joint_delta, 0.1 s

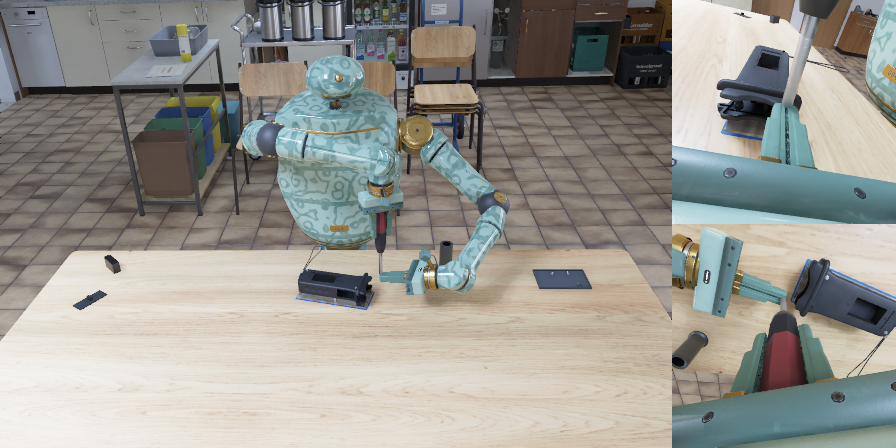R joints 123 -12 -103 75 -93 96 -146, 431 131 219, -3 -1 -100, 34 -94 0, 30. L joints 50 50 -61 87 -61 85 -127, 432 141 73, -26 -95 -17, -97 26 0, 1. Torso joints 245. Base. Camera 1936 128 1078, -87 -7 -48, -6 100 -4

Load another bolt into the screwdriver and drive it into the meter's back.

R499500499503498497504470 L499499501499503503498499 B500500500
